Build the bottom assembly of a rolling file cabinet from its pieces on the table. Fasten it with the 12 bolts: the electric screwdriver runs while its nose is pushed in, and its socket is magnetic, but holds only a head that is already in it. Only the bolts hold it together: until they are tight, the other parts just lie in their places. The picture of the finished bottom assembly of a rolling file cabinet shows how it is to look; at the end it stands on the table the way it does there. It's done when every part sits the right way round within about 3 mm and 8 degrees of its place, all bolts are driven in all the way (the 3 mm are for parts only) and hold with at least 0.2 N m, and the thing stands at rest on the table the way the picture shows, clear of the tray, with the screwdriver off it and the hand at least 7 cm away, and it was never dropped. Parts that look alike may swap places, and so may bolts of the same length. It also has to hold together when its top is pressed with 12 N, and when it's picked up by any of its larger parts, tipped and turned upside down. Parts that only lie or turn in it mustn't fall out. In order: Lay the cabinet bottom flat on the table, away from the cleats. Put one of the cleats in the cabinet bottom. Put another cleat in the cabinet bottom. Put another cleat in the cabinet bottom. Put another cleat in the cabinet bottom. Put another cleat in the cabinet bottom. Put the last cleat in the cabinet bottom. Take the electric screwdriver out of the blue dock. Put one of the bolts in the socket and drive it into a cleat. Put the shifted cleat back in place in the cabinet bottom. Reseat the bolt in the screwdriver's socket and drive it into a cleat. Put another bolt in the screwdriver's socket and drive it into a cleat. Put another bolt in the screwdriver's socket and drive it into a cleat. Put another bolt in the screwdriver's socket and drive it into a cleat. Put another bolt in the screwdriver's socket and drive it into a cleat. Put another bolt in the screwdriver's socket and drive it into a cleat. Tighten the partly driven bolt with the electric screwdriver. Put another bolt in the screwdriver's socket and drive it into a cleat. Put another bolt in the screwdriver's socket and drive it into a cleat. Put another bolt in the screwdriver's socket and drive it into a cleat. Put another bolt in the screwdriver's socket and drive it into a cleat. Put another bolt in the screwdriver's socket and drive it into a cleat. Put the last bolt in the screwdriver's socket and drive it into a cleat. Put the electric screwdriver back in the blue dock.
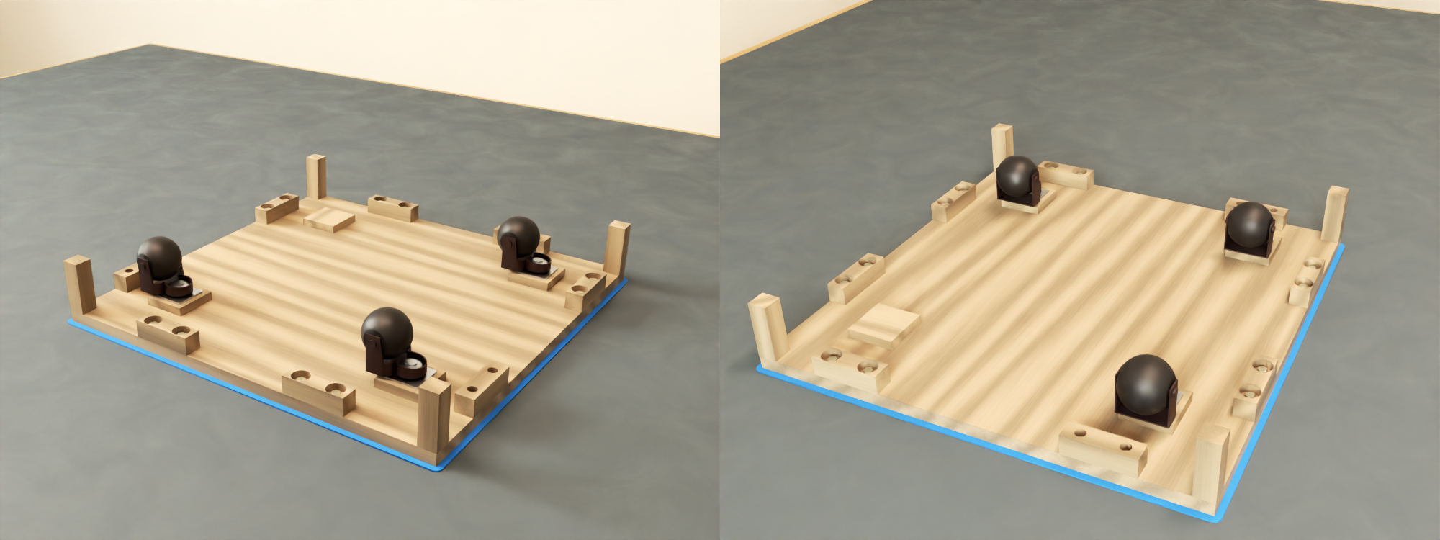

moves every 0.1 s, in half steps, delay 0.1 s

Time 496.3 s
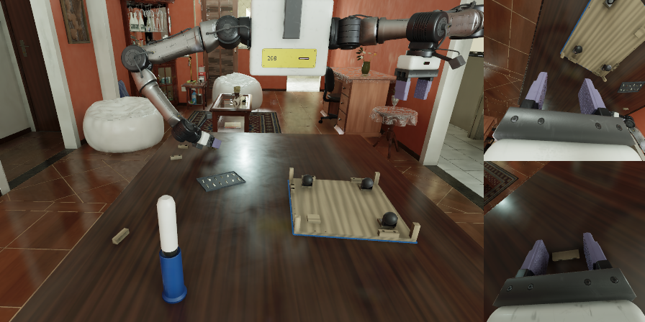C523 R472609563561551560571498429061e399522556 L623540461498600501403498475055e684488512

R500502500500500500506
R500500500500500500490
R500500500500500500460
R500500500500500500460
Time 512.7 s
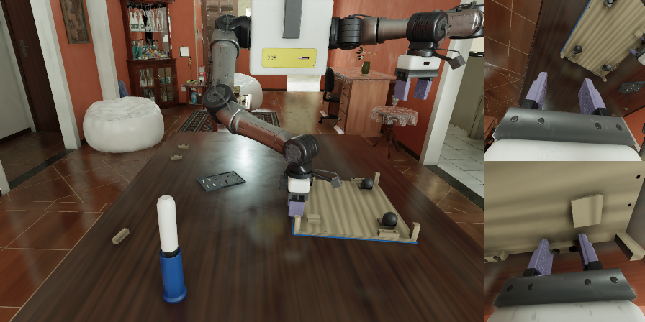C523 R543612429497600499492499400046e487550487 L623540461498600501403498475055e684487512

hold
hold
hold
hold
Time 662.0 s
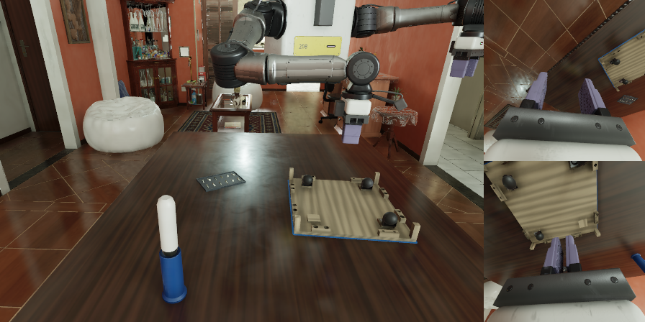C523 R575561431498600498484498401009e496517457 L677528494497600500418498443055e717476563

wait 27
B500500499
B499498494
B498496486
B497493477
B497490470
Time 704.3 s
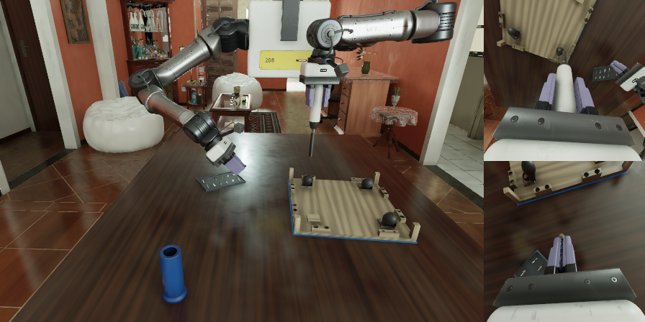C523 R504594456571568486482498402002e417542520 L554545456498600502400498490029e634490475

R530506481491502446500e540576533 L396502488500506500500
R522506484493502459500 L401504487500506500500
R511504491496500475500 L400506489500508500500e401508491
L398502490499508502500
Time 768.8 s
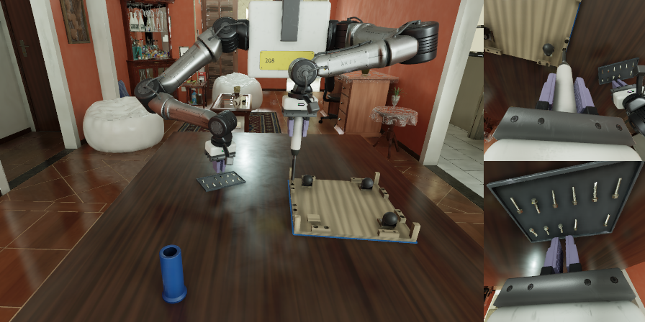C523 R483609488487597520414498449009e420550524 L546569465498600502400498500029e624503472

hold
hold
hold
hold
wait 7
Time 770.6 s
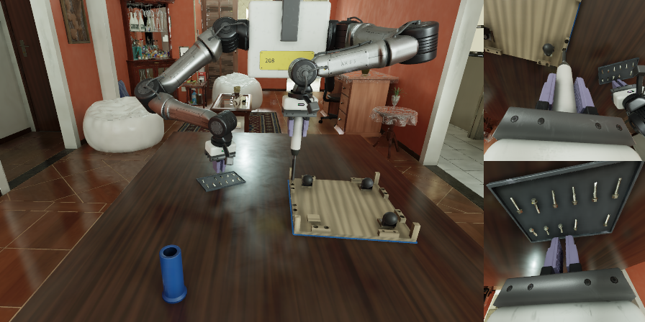C523 R483609488487597520414498449009e420550524 L546569465498600502400498500029e624503472

hold
R501502498500502500500 L500500500
R503512499500506500500 L501504498
R503520499500508500500 L501508498
R503522499 L503508499
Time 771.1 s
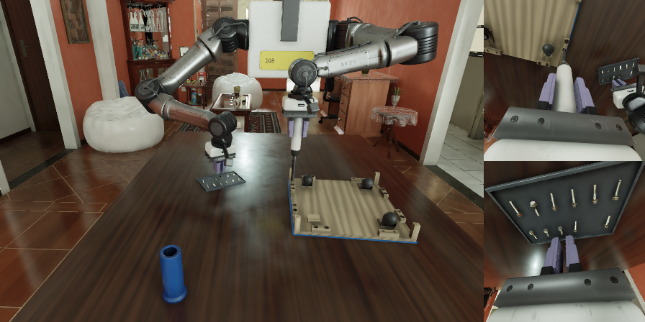C523 R483611488487597520413498451009e420551524 L546570465498600502400498500029e624503472

R500516500500504500500 L503508499
R500512500
R502508501500500500491 L501504498
L500506500
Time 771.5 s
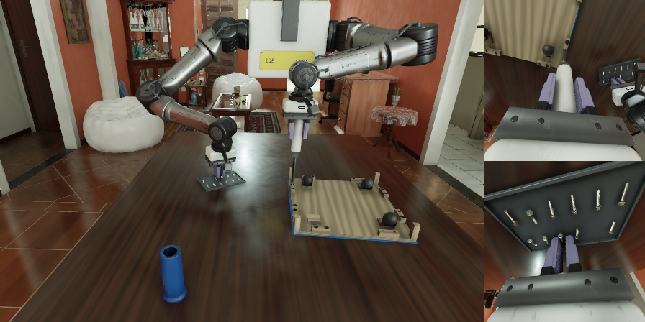C523 R483614488487597521411498454009e421552525 L546571465498600502400498500029e624504472

L500508500
hold
hold
hold
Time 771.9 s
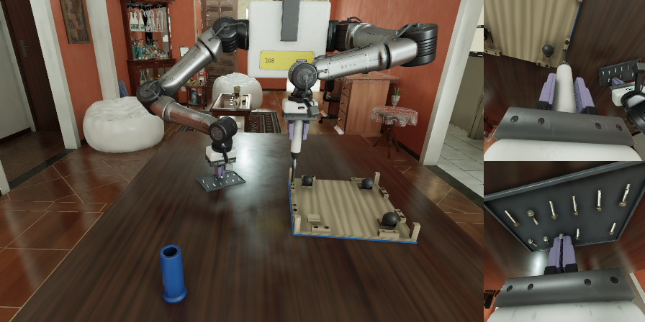C523 R483614488487597520412498453002e421553525 L546571465498600502400498500029e624504472

hold
hold
hold
hold
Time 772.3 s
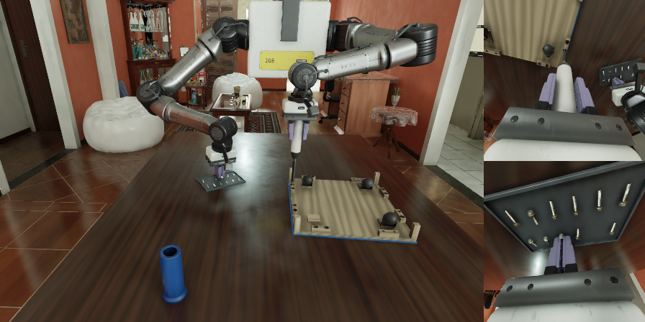C523 R483614488487597520412498453002e421553525 L546571465498600503400498500029e624504472

hold
hold
hold
hold
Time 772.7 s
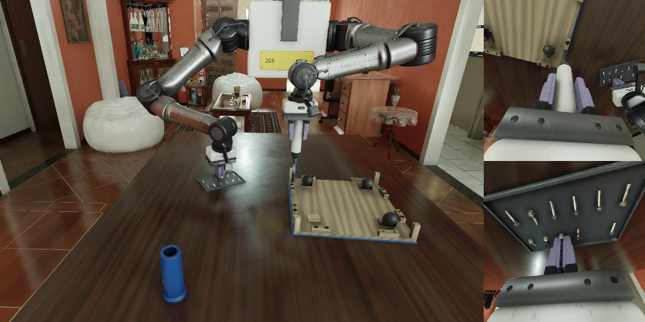C523 R483614488487597520412498453002e421553525 L546571465499600502400499500029e624504472

hold
hold
L499500502
L497496503
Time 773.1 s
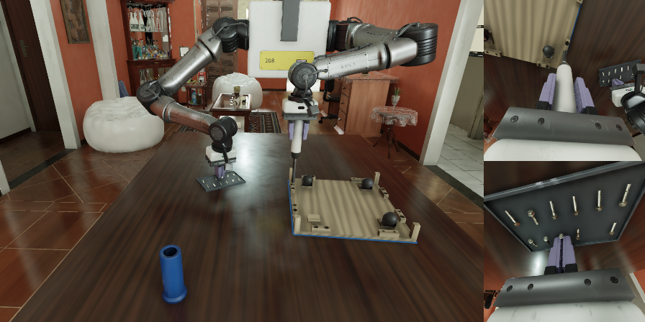C523 R483614488487597520412498453002e421553525 L546571465498600501400498500029e624504472

hold
L497502501
L499504502
L499506502
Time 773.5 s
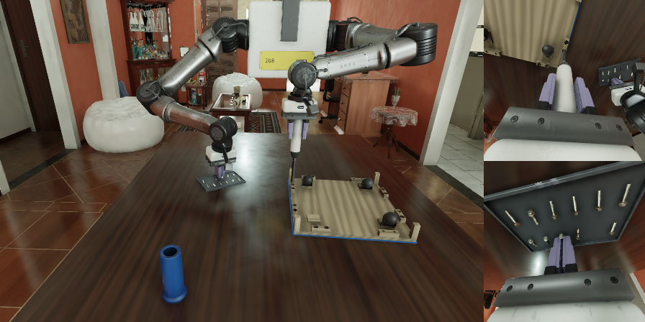C523 R483614488487597520412498453002e421553525 L546571465498600502400498500029e624504472

L499508504
hold
hold
hold
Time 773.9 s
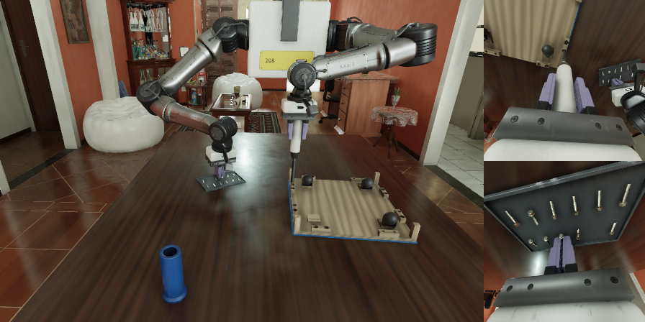C523 R483614488487597520412498453002e421553525 L546571465499600501400499500029e623504472

hold
hold
L501504503
L501500504
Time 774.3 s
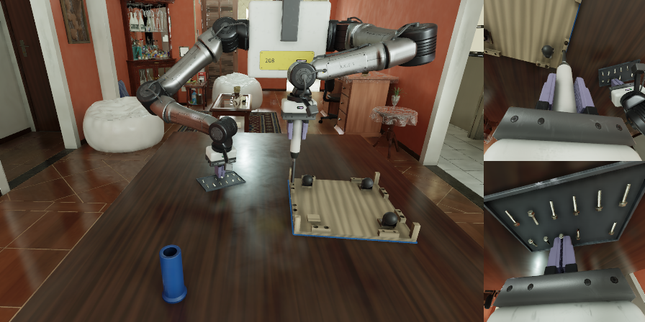C523 R483614488487597520412498453002e421553525 L546571465498600501400498500029e623504472

L501496504
L501500504
L501504503
L501506503
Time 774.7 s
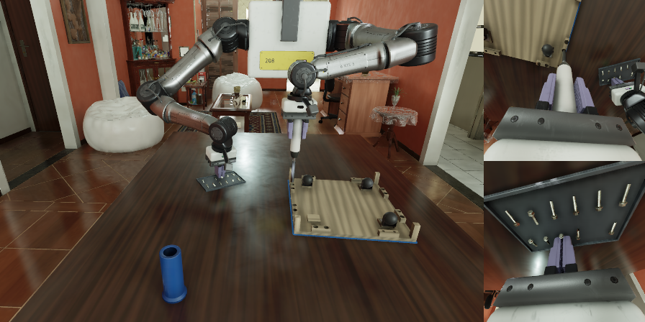C523 R483614488487597520412498453002e421553525 L546571465498600501400498500029e624504472

L499508502
L499508502
hold
hold
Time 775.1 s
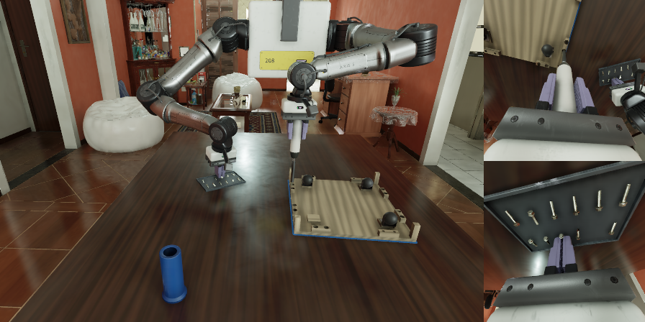C523 R483614488487597520412498453002e421553525 L546571465498600501400498500029e623504472

hold
hold
hold
hold
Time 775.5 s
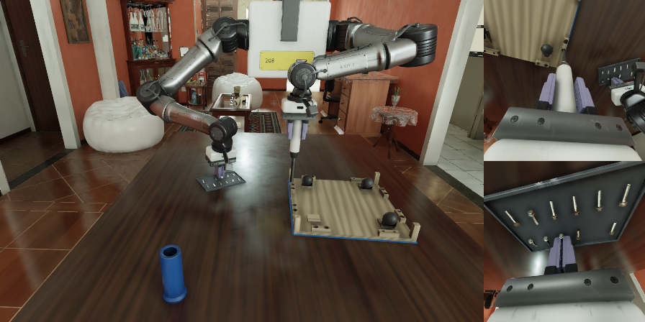C523 R483614488488597520412498453002e421553525 L546571465498600502400498500029e624504472

L502502501
L502494501
L499488502
L499484502
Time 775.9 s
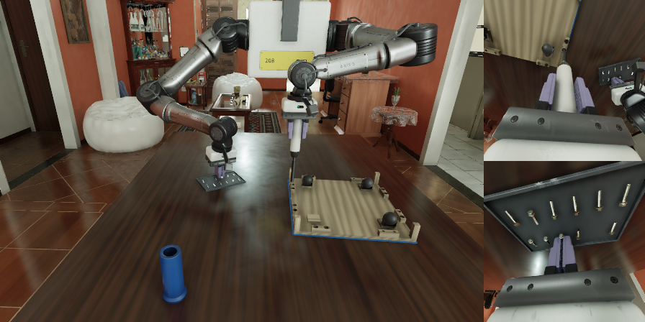C523 R483614488487597520412498453002e421553525 L546570466498600502400498500029e624504472

L500486500
hold
L500498500
hold
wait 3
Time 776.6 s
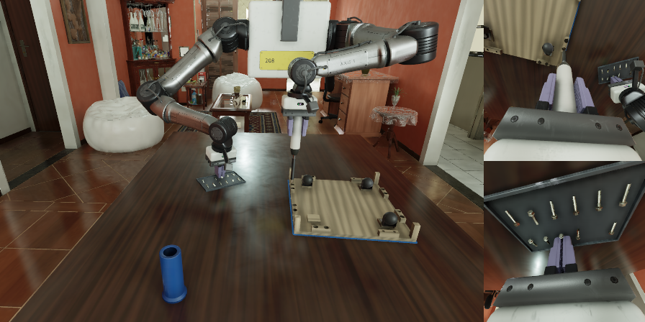C523 R483614488487597520412498453002e421553525 L546568466498600502400498500029e624503472

hold
hold
hold
hold
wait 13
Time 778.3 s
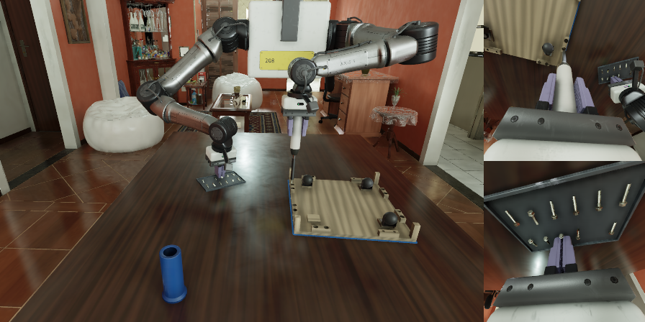C523 R483614488487597520412498453002e421553525 L546568466498600502400498500029e624503472

hold
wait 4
L503504499
L503508499
L503510499
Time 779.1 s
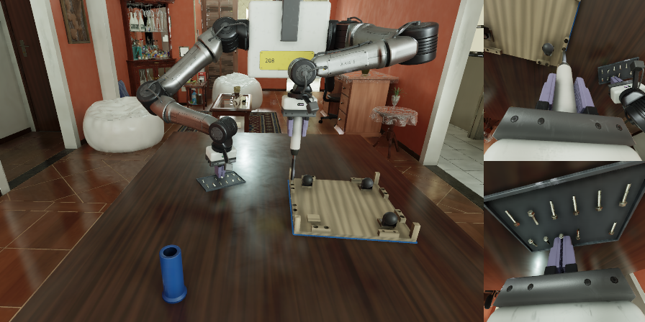C523 R483614488487597520412498453002e421553525 L546569465498600502400498500029e624503472

L503508499
L502508501
L500506500
L500506500
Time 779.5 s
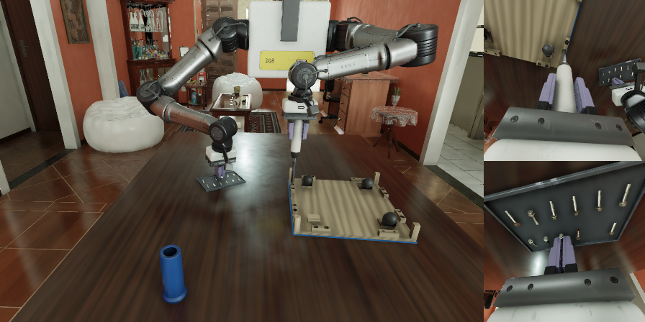C523 R483614488487597520412498453002e421553525 L546571465498600501400498500029e624504472

L500504500
hold
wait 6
R499500502 L500500500
R499490502
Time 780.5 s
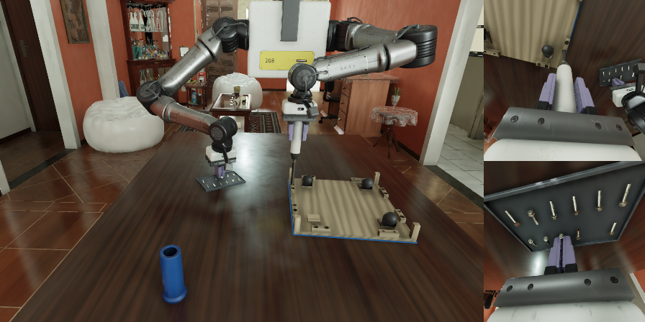C523 R483614488487597520412498453002e421553525 L546572465498600502400498500029e624505472

R500476500 L500502500
R499468497 L500504500
R498472499 L500504500
R498484499 L500504500
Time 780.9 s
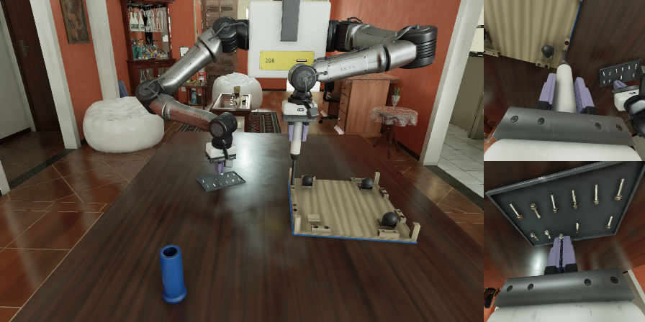C523 R483610488487597520412498453002e420551524 L546573465498600502400498500029e624505472

hold
R500500500
hold
hold
hold
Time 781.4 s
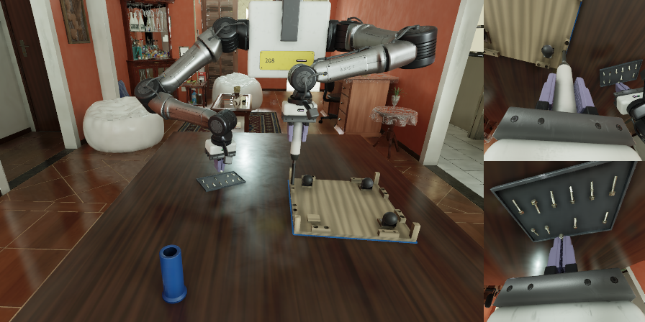C523 R483608488487597521412498453002e420550524 L546573465498600502400498500029e624506472

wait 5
L502502501
L503500499
hold
hold
hold
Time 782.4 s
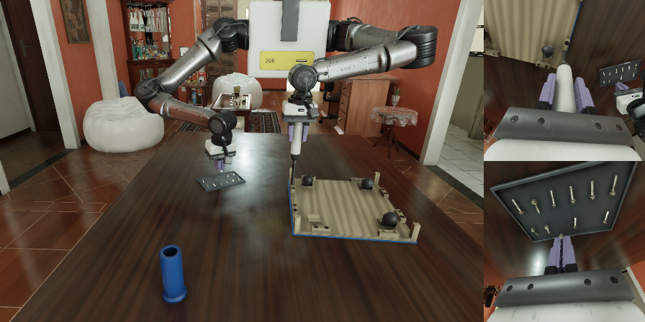C523 R483608488487597521412498453002e420551524 L546573465498600502400498500029e624506472

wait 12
L500502500
L499506502
L499508502
L499510502
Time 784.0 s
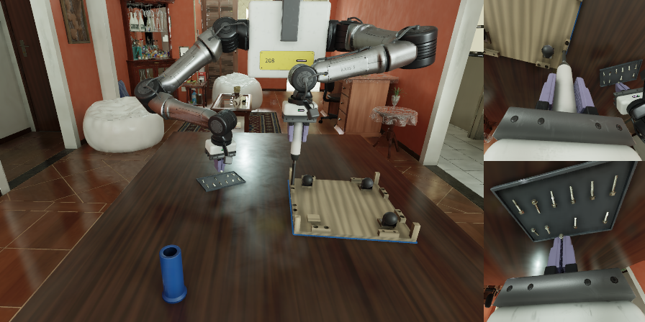C523 R483608488487597521412498453002e420550524 L546573465498600502400498500029e624506472

L500510500
hold
hold
hold
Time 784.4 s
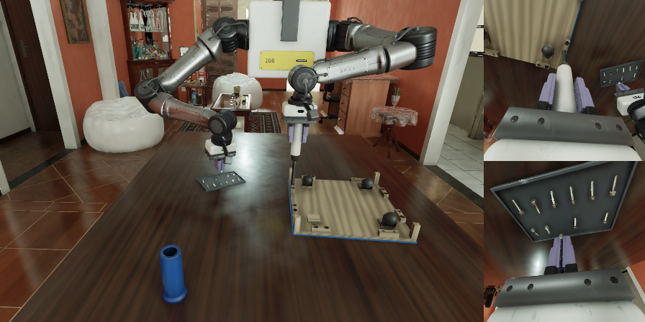C523 R483608488487597521412498453002e420550524 L546574465498600502400498500029e624506472

hold
hold
hold
hold
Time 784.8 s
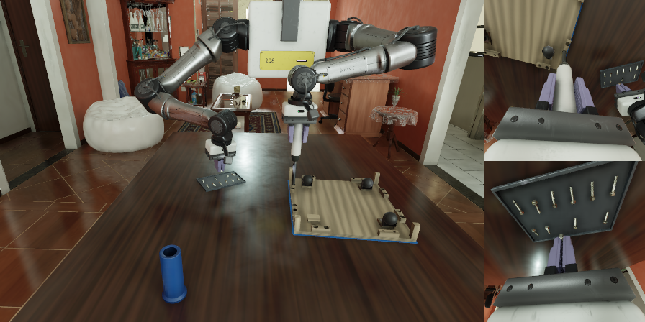C523 R483608488487597521412498453002e420551524 L546573465499600501400499500029e624506472

hold
L501508503
L499508502
hold
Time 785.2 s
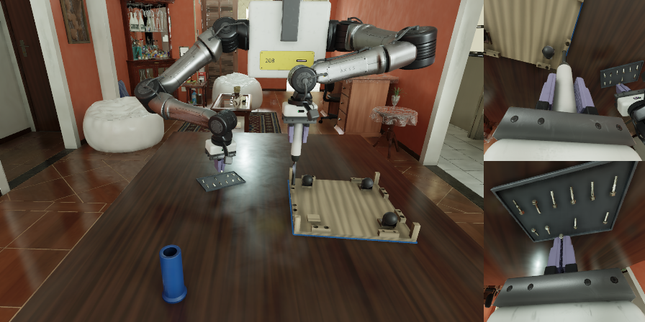C523 R483608488487597521412498453002e420551524 L547574465499600501400499500029e624506472

hold
L499508502
hold
L499508502
